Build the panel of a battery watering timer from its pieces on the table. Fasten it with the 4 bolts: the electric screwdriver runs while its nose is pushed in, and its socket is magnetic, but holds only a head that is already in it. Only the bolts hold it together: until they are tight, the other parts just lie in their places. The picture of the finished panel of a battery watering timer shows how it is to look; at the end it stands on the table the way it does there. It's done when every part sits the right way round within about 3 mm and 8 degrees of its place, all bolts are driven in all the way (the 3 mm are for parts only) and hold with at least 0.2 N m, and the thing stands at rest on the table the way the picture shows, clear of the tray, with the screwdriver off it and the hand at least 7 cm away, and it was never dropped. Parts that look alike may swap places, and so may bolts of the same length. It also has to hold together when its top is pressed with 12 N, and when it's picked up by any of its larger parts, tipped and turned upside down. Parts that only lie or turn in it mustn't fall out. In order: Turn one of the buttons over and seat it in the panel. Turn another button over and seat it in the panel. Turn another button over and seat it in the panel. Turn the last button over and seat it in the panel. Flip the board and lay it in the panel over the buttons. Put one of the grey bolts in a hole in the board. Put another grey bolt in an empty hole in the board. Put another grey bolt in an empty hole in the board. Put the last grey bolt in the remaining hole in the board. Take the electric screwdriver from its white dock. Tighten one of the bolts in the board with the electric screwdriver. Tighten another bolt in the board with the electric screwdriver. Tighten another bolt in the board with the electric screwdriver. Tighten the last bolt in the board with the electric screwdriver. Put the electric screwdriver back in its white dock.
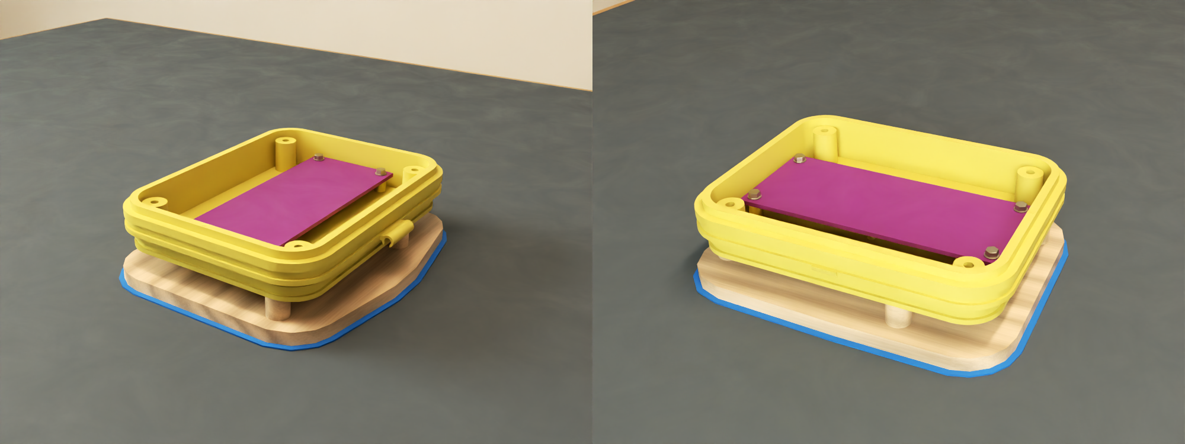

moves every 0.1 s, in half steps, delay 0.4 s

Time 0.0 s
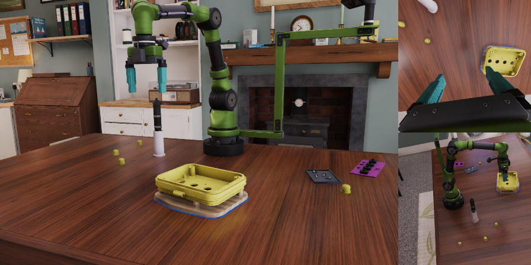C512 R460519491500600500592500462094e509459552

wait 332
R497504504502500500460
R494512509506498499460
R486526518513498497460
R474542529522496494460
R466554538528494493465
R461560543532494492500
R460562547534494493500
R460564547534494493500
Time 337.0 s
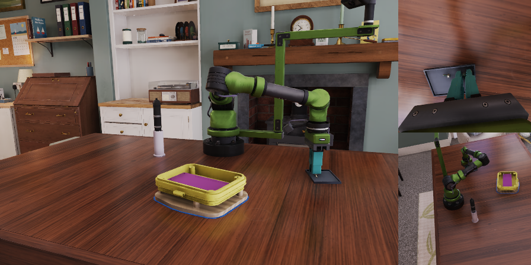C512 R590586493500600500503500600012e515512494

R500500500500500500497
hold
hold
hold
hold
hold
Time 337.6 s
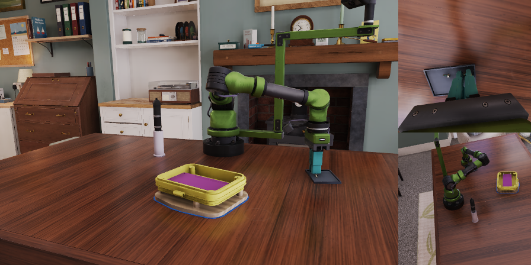C512 R590586493500600500503500600009e515512494

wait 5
R500498500
R500488500
R496478497
R486476489500498500500
R469482480500496500500
R448494467500496500500e449496510
R435504460500494500500
R444514464500494500500
R462520474500496500500
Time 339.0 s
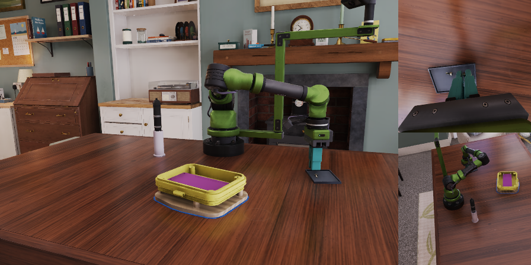C512 R588582492500600500502500600009e511508496

R482518486
R495516495
R498512498
R500506500500500500512
R500502500
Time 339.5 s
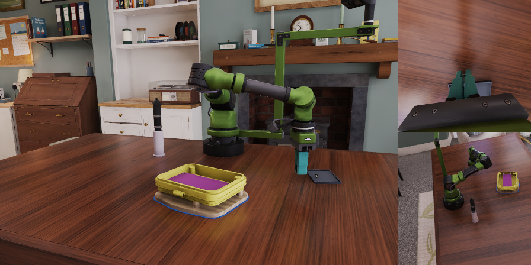C512 R575585483500600500498500600009e501509498

hold
hold
hold
hold
hold
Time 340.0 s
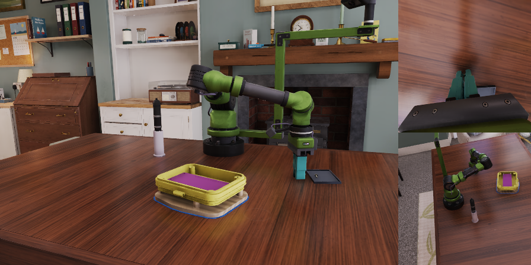C512 R574587483500600500498500600011e501510497

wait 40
R498500502
R491498502501500496500e481508502
R485498501499500494500
R484502501499500494500
R487504502501500496500
R494502501
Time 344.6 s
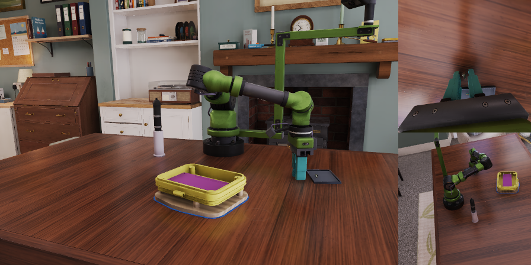C512 R574587483501600500498500600021e499511498

R496502499500500498500
hold
hold
hold
hold
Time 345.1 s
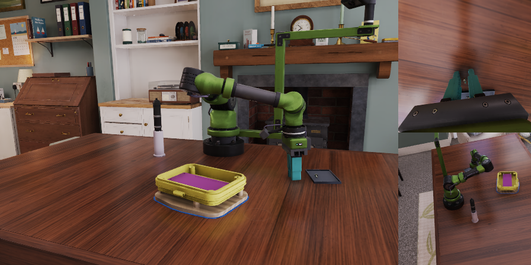C512 R571587483505600500498500600021e494512499

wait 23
R500500500500500500497
hold
hold
hold
R500500500500500500497
R500500500500500500497
hold
R500500500500500500497
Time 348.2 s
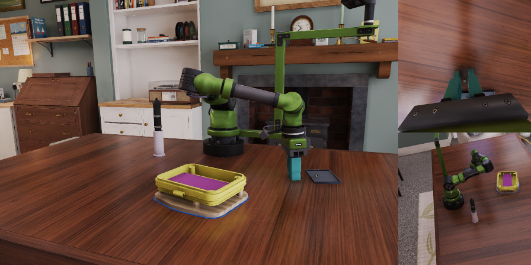C512 R571587483505600500498500600018e494512499

hold
R500500500500500500497
hold
R500500500500500500497
hold
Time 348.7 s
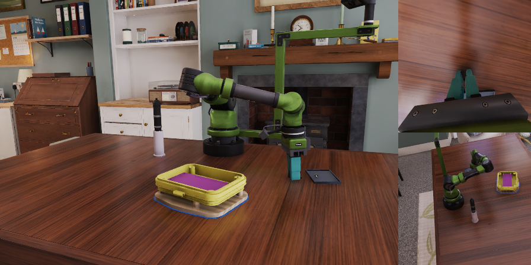C512 R571587483505600500498500600012e494512499

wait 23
R500494500
R500484500
R492470498502504502500
R476458495506508509500
R458448494509514516500e497464516
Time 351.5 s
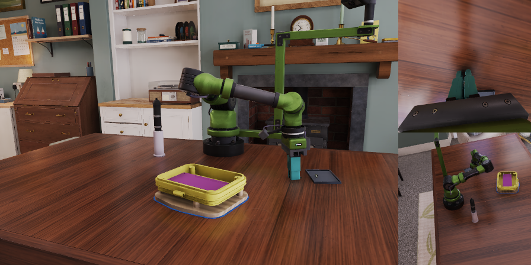C512 R571587483505600500498500600008e494512499

R443442490512518521500
R433442490514520523500
R433446490513522525500
R433456490511522527500
R431464488511520527500e511464517
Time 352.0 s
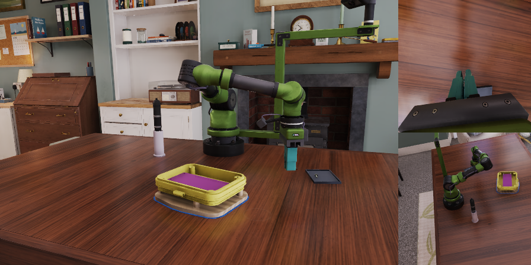C512 R564576482497600505506495600008e493503503

R431472486511520527500
R435480489509520528500
R437486489506520530500
R437490489506518530500
R435494491506518530500e519492498
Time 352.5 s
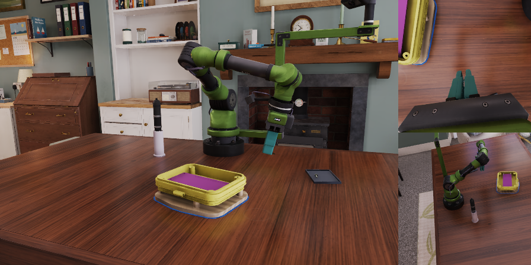C512 R545563479476595519528488595008e496491509

R435498491506518530500
R433502490504516529500
R433502490502516531500
R433504490503516533500
R433508490503514533500e513514484
